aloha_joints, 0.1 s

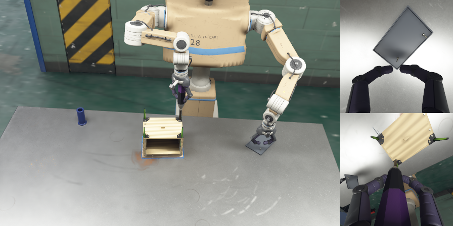R joints 104 13 -95 103 -83 16 -57, 343 -111 288, -6 3 -100, -55 -84 1, 26, tips 0 -25 145, 0 17 146. L joints 68 30 -94 63 -75 -6 36, 391 309 52, -14 0 -99, -6 100 0, 13, tips 0 15 130, 0 -14 130. Torso joints 582. Base. Camera 1726 -138 1416, -75 -1 -66, -4 100 3
[1.195, 0.519, -1.636, 1.100, -1.301, -0.103, 0.634, 0.10, 0.000, 0.015, 0.130, 0.000, -0.014, 0.130, 1.819, 0.230, -1.656, 1.793, -1.455, 0.281, -0.994, 0.21, 0.000, -0.025, 0.145, 0.000, 0.017, 0.146, 0.582, 0.000, 0.000, 0.000]

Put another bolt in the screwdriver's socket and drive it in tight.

[1.193, 0.519, -1.636, 1.099, -1.299, -0.103, 0.633, 0.10, 0.000, 0.015, 0.130, 0.000, -0.014, 0.130, 1.816, 0.231, -1.652, 1.795, -1.459, 0.279, -0.994, 0.09, 0.000, 0.001, 0.135, 0.000, -0.021, 0.123, 0.583, 0.000, 0.000, 0.000]
